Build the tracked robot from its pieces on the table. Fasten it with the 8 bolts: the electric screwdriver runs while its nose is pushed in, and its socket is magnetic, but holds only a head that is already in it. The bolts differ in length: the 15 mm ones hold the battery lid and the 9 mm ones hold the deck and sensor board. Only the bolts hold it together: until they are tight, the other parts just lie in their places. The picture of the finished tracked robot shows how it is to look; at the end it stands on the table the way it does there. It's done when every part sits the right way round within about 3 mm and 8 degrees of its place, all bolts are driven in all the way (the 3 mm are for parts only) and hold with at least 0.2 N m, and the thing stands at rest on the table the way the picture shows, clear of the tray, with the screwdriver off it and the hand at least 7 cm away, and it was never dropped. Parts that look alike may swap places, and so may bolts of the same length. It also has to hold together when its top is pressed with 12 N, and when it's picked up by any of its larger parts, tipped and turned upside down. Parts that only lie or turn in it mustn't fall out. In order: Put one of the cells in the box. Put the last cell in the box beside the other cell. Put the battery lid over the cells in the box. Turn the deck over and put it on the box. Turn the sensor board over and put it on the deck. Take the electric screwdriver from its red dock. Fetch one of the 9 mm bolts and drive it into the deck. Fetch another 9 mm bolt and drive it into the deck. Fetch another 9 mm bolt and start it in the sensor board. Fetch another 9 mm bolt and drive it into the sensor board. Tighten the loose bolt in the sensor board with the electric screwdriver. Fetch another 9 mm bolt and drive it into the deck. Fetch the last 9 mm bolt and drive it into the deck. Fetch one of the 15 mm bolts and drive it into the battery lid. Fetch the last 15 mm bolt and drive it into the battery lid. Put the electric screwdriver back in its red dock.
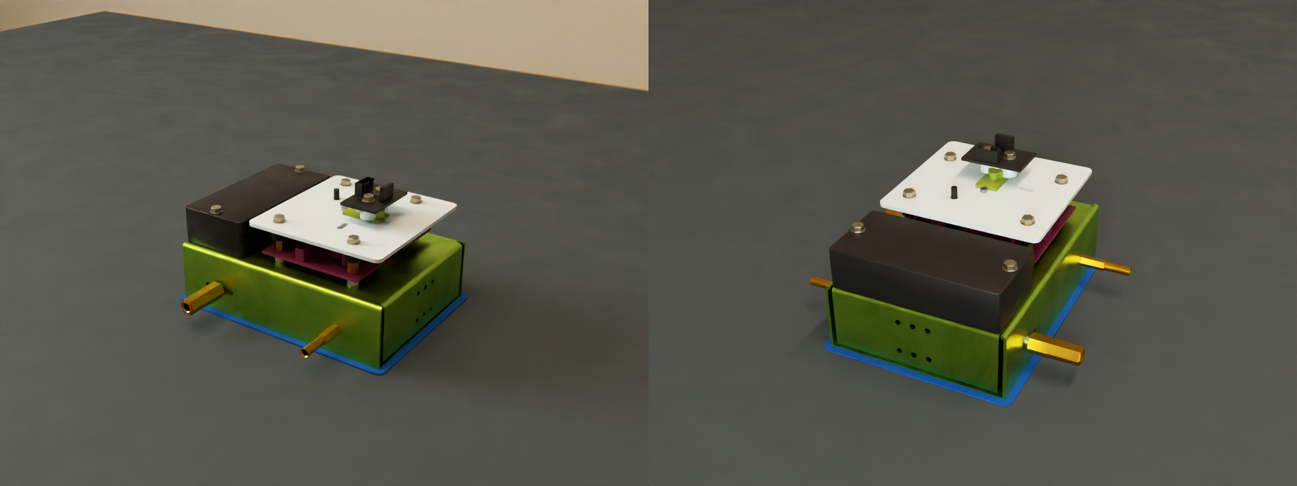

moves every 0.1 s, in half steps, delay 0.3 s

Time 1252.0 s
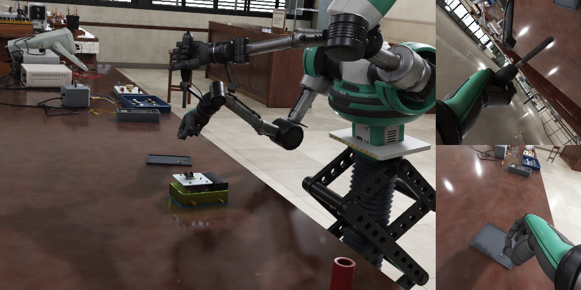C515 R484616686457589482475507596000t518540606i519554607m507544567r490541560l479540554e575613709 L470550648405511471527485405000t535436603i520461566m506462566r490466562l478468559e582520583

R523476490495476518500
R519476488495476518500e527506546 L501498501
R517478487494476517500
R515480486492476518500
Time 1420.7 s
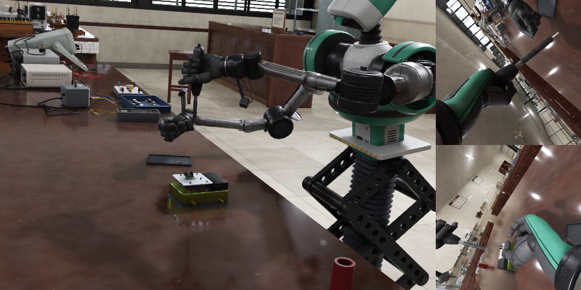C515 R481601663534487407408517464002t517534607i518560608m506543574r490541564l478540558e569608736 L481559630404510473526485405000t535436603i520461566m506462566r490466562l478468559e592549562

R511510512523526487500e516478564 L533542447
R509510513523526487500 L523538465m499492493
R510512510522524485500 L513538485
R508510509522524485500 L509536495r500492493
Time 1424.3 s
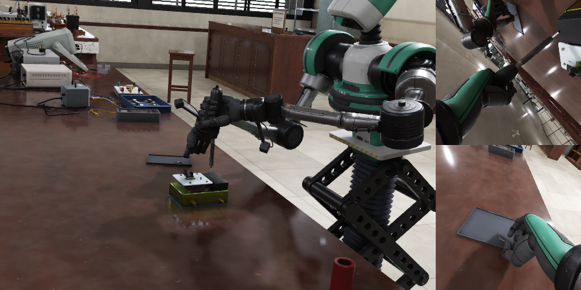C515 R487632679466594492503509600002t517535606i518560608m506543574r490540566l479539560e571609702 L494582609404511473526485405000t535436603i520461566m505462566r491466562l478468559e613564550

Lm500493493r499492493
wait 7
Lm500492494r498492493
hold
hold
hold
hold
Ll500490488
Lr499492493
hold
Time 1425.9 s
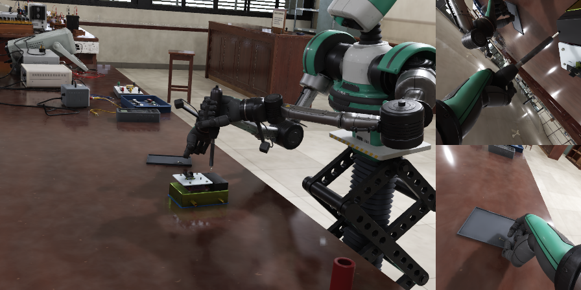C515 R487632679466594492503509600002t517535606i518560608m506543574r490540566l479539560e571610702 L494582609404511473526485405000t535436603i520461566m506462566r490466562l478468559e613564550

hold
hold
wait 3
Lr500492492
hold
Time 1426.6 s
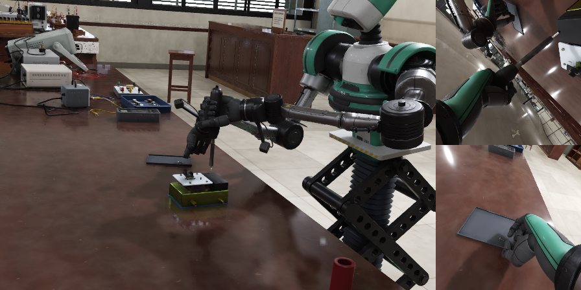C515 R487632679466594492503509600002t517535606i518560608m506543574r490540566l479539560e571610702 L494582609404511473526485405000t535436603i520461566m506462566r491466562l478468559e613564550

hold
Li500494492l500491488
hold
Lm499492494r499492493
L499498501
L494500505
L493502507
L496500504
L499498501
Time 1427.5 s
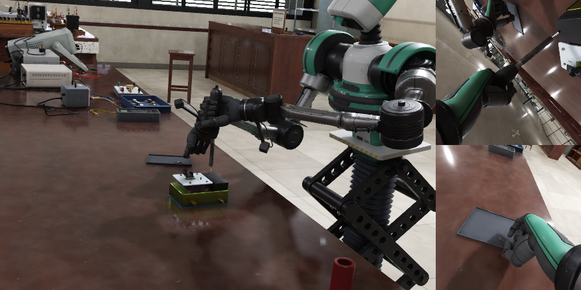C515 R487632679466594492503509600002t517535606i518560608m506543574r490540566l479539560e571610702 L493582610404511473526485405000t535436603i520461566m505462566r491466562l478468559e613564550

hold
hold
hold
Lr498492493
hold
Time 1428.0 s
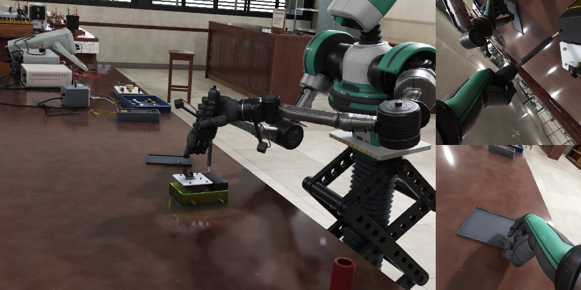C515 R487632679466594492503509600002t517535606i518560608m506543574r490540566l479539560e571610702 L492583610404511473526485405000t535436603i520461566m505462566r490466562l478468559e612564551

Lm500493493
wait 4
Lr499492492l499491488
hold
hold
Lm500492494
Lr500492493
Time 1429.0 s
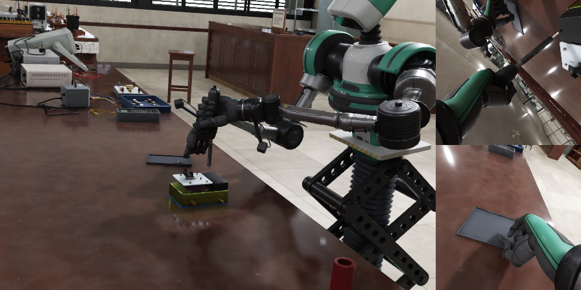C515 R487632679466594492503509600002t517535606i518560608m506543574r490540566l479539560e571610702 L492583610404511473526485405000t535436603i520461566m505463566r490466562l478468559e612564551

hold
Ll500491488
hold
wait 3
Lr499492493
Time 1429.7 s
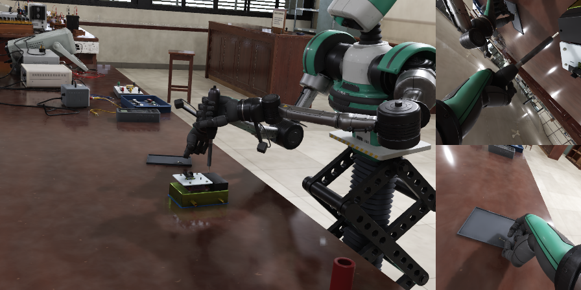C515 R487632679466594492503509600002t517535606i518560608m506543574r490540566l479539560e571610702 L492583610404511473526485405000t535436603i520461566m506462566r491466562l478468559e612564551

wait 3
Li501494492
hold
hold
Lr498492493
hold
hold
Li500494492
hold
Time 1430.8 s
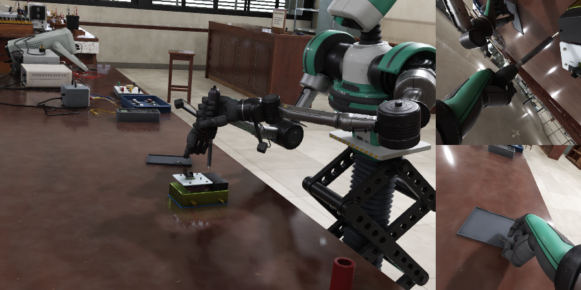C515 R487632679466594492503509600002t517535606i518560608m506543574r490540566l479539560e571610702 L492583610404511473526485405000t535436603i520461566m506462566r490466562l478468559e612564551

Ll501490488
hold
Lr499492492
hold
Ll500491488
hold
hold
Lr500492493
Ll499491488
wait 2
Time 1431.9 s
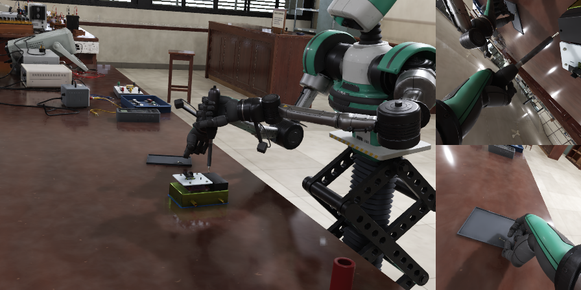C515 R487632679466594492503509600002t517535606i518560608m506543574r490540566l479539560e571610702 L492583610404511473526485405000t535436603i520461566m506462566r491466562l478468559e612564551

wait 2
L501500501r499492493
L500504500
L500506500
L500504500
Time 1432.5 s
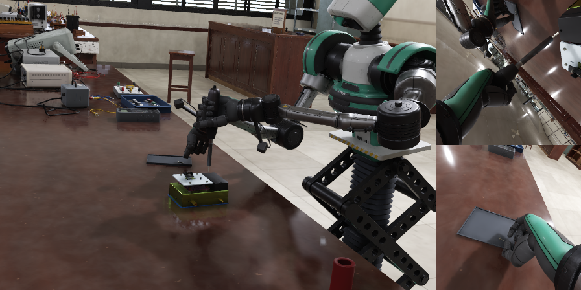C515 R487632679466594492503509600002t517535606i518560608m506543574r490540566l479539560e571610702 L492583610404511473526485405000t535436603i520461566m506462566r491466562l478468559e612564551

L501504501m499492493
L500504503
L500504503
L500502500r498492493
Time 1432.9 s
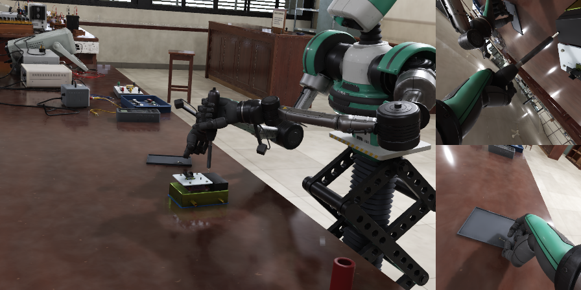C515 R487632679466594492503509600002t517535606i518560608m506543574r490540566l479539560e571610702 L492584610404511473526485405000t535436603i520461566m505462566r491466562l478468559e612565552

L501504499
L503504500
L501504501
L501504501m500492494
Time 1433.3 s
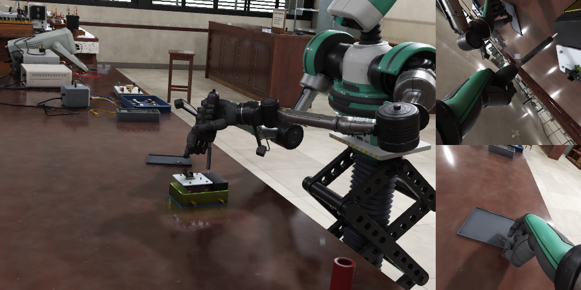C515 R487632679466594492503509600002t517535606i518560608m506543574r490540566l479539560e571610702 L492586610404511473526485405000t535436603i520461566m505462566r490466562l478468559e612566552

L501504501
L501504501
L501498501r499492492l500491488
hold
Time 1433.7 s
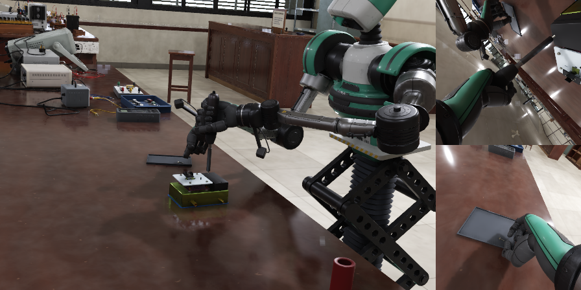C515 R487632679466594492503509600002t517535606i518560608m506543574r490540566l479539560e571610702 L492587610404511473526485405000t535436603i520461566m505462566r490466562l478468559e612567552

Lr500492492
hold
hold
hold
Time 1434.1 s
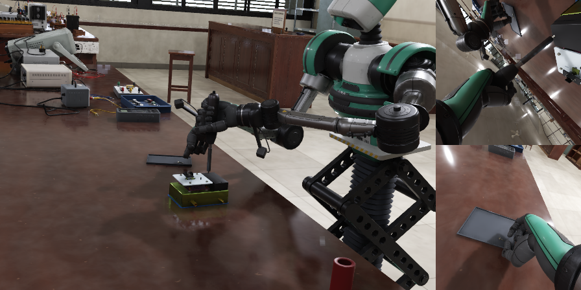C515 R487632679466594492503509600002t517535606i518560608m506543574r490540566l479539560e571610702 L492587610404511473526485405000t535436603i520461566m505462566r490467562l478468559e612567552

L500498500r499492493
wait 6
L503498500
L504500499
Ll501490488
hold
L501500501
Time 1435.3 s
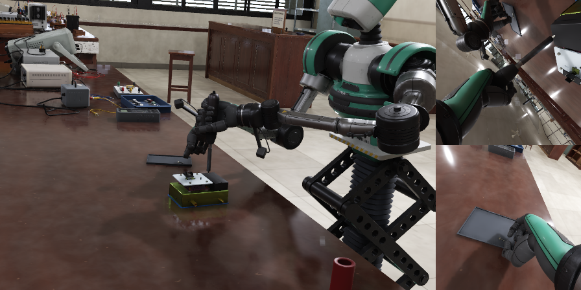C515 R487632679466594492503509600002t517535606i518560608m506543574r490540566l479539560e571610702 L492586610404511473526485405000t535436603i520461566m505462566r491466562l478468559e612567552

hold
L501500504
Ll500491488
L500500503
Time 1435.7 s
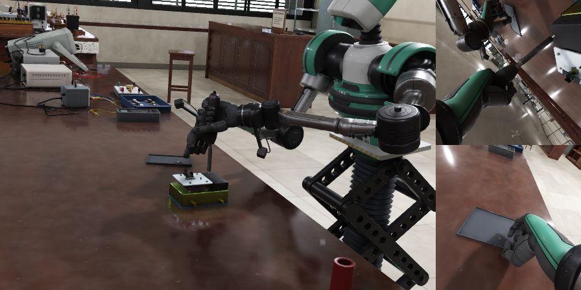C515 R487632679466594492503509600002t517535606i518560608m506543574r490540566l479539560e571610702 L492587610404511473526485405000t535436603i520461566m505462566r491466562l478468559e612567552

L499500501l499491488
L499500501
L499498501m500493493
L497498500
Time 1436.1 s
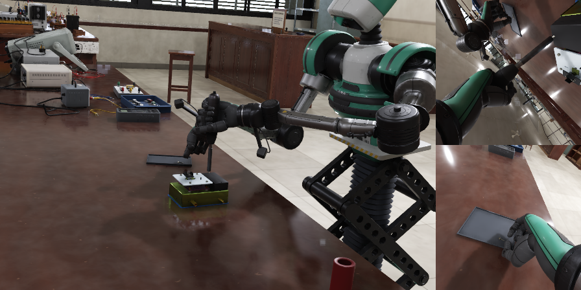C515 R487632679466594492503509600002t517535606i518560608m506543574r490540566l479539560e571610702 L492587611404511473526485405000t535436603i520461566m505462566r491466562l478468559e612567552

hold
L499498499
L500498497
L502498496
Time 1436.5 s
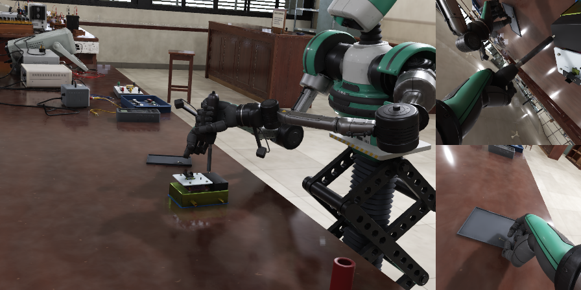C515 R487632679466594492503509600002t517535606i518560608m506543574r490540566l479539560e571610702 L492587611404511473525485405000t535436603i520461566m506463566r491466562l478468559e611566552

Lr498492493
L503500500m500492494
hold
L504500502
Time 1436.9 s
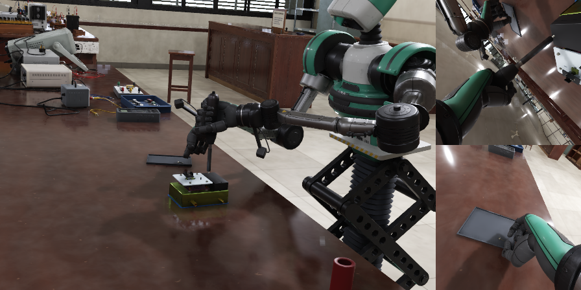C515 R487632679466594492503509600002t517535606i518560608m506543574r490540566l479539560e571610702 L492587610404511473526485405000t535436603i520461566m506463566r491466562l478468559e612566552

L503500503
L500500503
Lr499492493
L499500501
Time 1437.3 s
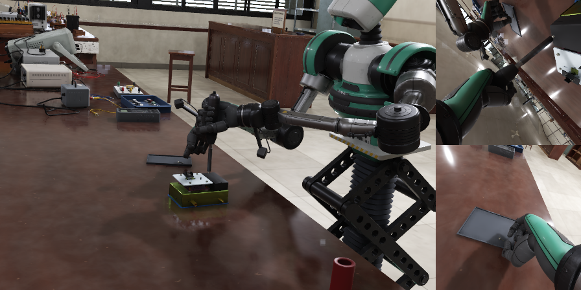C515 R487632679466594492503509600002t517535606i518560608m506543574r490540566l479539560e571610702 L492587610404511473526485405000t535436603i520461566m506462566r490466562l478468559e612567552

hold
L500500500r500492492
hold
hold
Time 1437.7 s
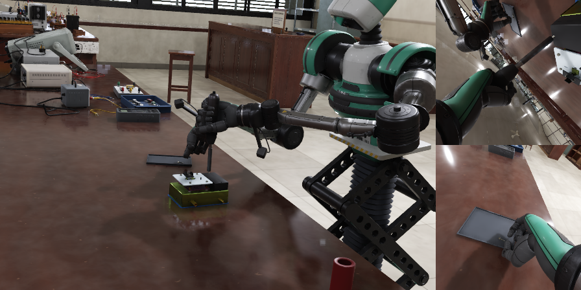C515 R487632679466594492503509600002t517535606i518560608m506543574r490540566l479539560e571610702 L492587611404511473526485405000t535436603i520461566m506462566r490466562l478468559e612567552

hold
Le508536509
Lr499492493
hold
L500498500
hold
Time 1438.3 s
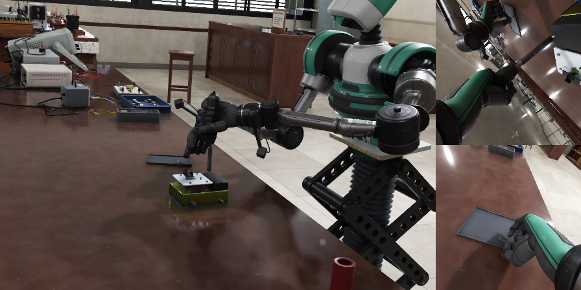C515 R487632679466594492503509600002t517535606i518560608m506543574r490540566l479539560e571610702 L492587611404511473525485405000t535436603i520461566m506462566r491466562l478468559e612569553

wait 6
Lm499492493
hold
hold
hold
hold
Lm500492494
hold
hold
hold
hold
Lr498492493
hold
hold
hold
hold
Lr499492493
hold
hold
hold
Lr500492492
L500500500
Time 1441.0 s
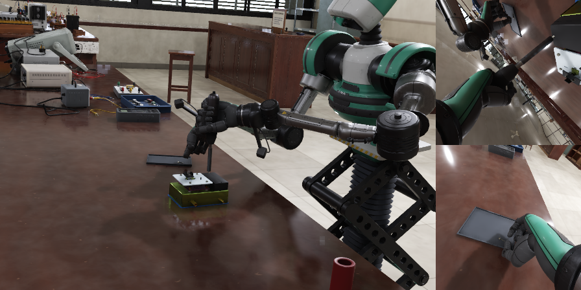C515 R487632679466594492503509600002t517535606i518560608m506543574r490540566l479539560e571610702 L492587610404511473526485405000t535436603i520461566m505462566r490466562l478468559e613571553

L500504500
L500506500l500490487
L500508500
Lr499492493
L499508501
